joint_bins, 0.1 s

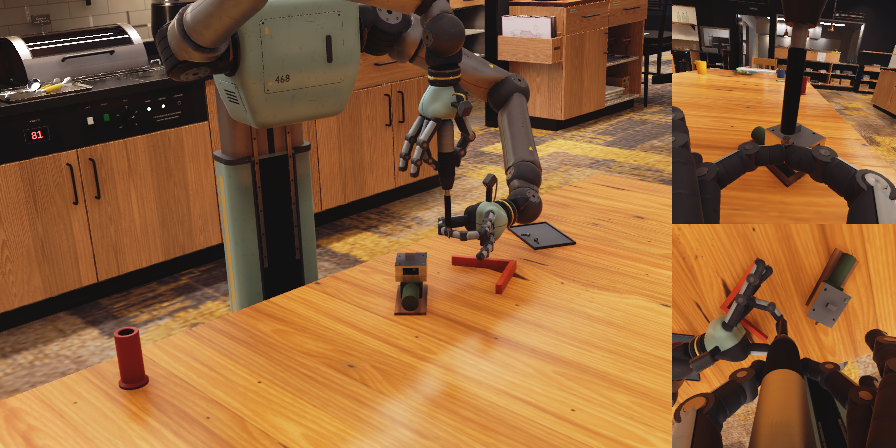R joints 120 -6 -114 82 -66 35 -84, 509 88 246, -3 1 -100, -13 -99 -1, 24, tips 0 -22 144, 23 77 145, 0 20 146, -23 77 145. L joints 38 54 -74 90 -4 47 137, 515 88 99, 18 -98 0, -98 -18 1, 0, tips 0 9 128, 23 -90 139, 0 -6 130, -23 -82 143. Torso joints 702. Base. Camera 1766 -872 660, -82 47 -32, 51 86 -6

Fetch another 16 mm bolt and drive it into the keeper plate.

128 128 128 128 128 128 128 19 128 128 128 128 128 128 128 128 128 128 128 128 128 128 128 129 128 128 128 1 128 128 128 128 128 128 128 128 128 128 128 128 128 128 128 128
